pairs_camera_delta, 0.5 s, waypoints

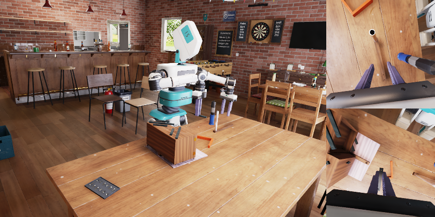R 237 36 1542, -4 95 30, 58 -23 79, 13. L 507 40 1833, -10 95 28, -61 -28 74, 49. Base. Camera 1457, 4 -95 -30

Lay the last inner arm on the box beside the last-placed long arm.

R: position x=-49 y=+25 z=-110 rotation rx=-1.4 ry=+29.9 rz=+9.3 grip=-7 | L: position x=+12 y=+60 z=+31 rotation rx=+1.3 ry=-2.0 rz=-4.4 | base forward=+0 left=+0 turn_left=+0.0
